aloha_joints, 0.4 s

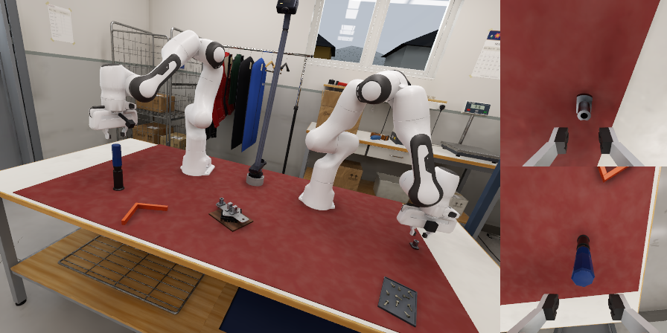R joints -45 -16 21 147 8 49 -112, 450 -533 262, 0 0 -100, 99 -14 0, 56. L joints -26 22 -36 144 35 22 -85, 225 776 65, 0 0 -100, -15 99 0, 34. Camera 1262 304 576, -90 -25 -35, -31 94 13
[-0.451, 0.376, -0.637, 2.520, 0.615, 0.382, -1.482, 0.43, -0.781, -0.285, 0.363, 2.558, 0.133, 0.857, -1.952, 0.70]

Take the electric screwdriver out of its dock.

[-0.566, 0.459, -0.501, 2.482, 0.731, 0.329, -1.617, 0.43, -0.781, -0.285, 0.363, 2.558, 0.133, 0.857, -1.952, 0.70]
